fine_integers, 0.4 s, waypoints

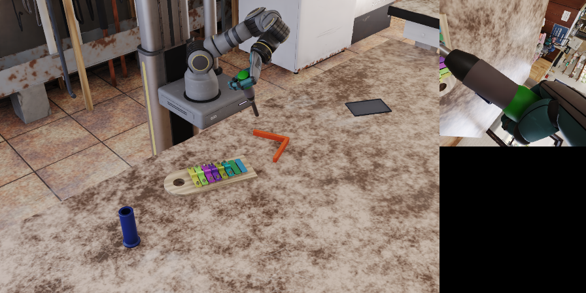R 465 -209 297, -51 -74 -43, 86 -47 -21, 0, tips 13 36 101, 18 41 103, 3 37 101. Base. Camera 1393 -1051 967, -62 53 -58, 66 75 -3
46526,-20904,29682,19635,13441,-13956,0,1266,3633,10131,1755,4106,10314,348,3694,10129,0,0,0

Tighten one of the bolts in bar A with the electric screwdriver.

46526,-20833,28652,19684,13498,-13912,0,1668,5512,9281,1555,1906,8914,403,3476,9931,1,-14,0
